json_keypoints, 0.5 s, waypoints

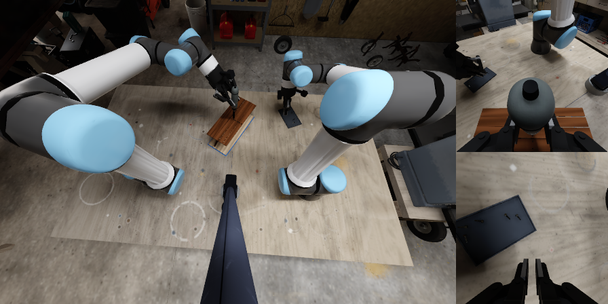R 472 -292 108, -34 -18 -92, -94 9 33, 10. L 383 14 283, -36 -64 -68, -87 50 -1, 31. Camera -103 4 839, 37 3 -93, 7 -100 0
{"right": {"points": [513.6, -271.0, 218.5, 486.3, -293.9, 102.9, 458.2, -291.1, 112.8]}, "left": {"points": [426.3, 90.6, 364.3, 361.1, 26.9, 282.3, 405.1, 1.4, 282.9]}}

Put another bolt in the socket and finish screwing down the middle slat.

{"right": {"points": [471.4, -339.7, 206.3, 475.0, -342.4, 85.4, 447.9, -354.9, 88.6]}, "left": {"points": [426.4, 90.7, 365.1, 370.2, 21.8, 283.1, 396.3, 6.6, 283.5]}}
